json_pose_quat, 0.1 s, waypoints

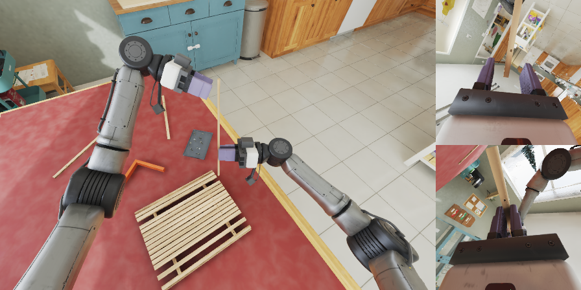R 560 -12 189, -1 100 0, -92 -1 40, 11. L 639 33 373, -16 -91 -37, 92 0 -39, 50. Base. Head 0 54. Camera 233 0 680, 59 0 -81, 0 -100 0
{"right": {"position": [0.560, -0.012, 0.189], "rotation": [0.387, -0.390, 0.590, 0.592], "gripper": 0.011}, "left": {"position": [0.639, 0.033, 0.373], "rotation": [0.259, 0.502, 0.658, -0.497], "gripper": 0.050}, "base": [0.000, 0.000, 0.000], "head": [0.004, 0.943]}

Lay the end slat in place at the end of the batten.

{"right": {"position": [0.558, -0.014, 0.189], "rotation": [0.386, -0.394, 0.593, 0.587], "gripper": 0.000}, "left": {"position": [0.639, 0.034, 0.373], "rotation": [0.259, 0.503, 0.656, -0.499]}, "head": [0.007, 0.943]}
